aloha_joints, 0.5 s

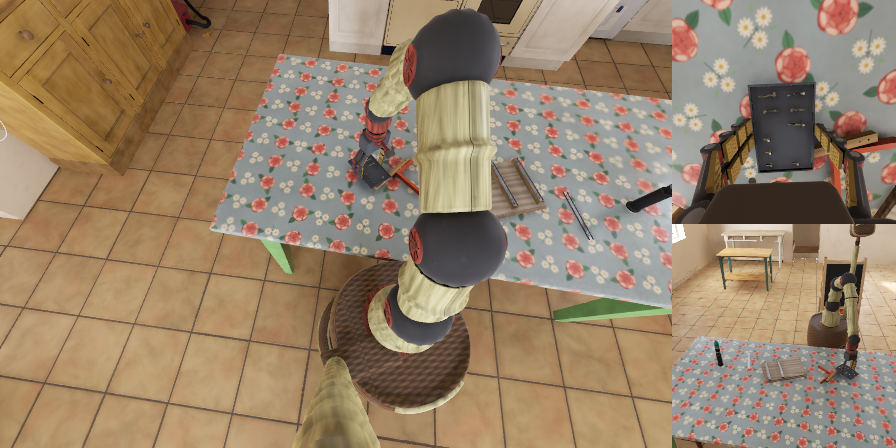R joints 14 17 35 93 0 35 -29, 556 -134 812, 1 -1 -100, 27 -96 1, 96. Torso joints 155. Base. Camera 35 171 1623, 38 -13 -92, -31 -95 0
[0.249, 0.292, 0.609, 1.624, -0.005, 0.613, -0.513, 0.72, 0.155, 0.000, 0.000, 0.000]

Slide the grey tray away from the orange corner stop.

[0.182, 0.330, 0.590, 1.572, 0.004, 0.641, -0.376, 0.65, 0.155, 0.000, 0.000, 0.000]
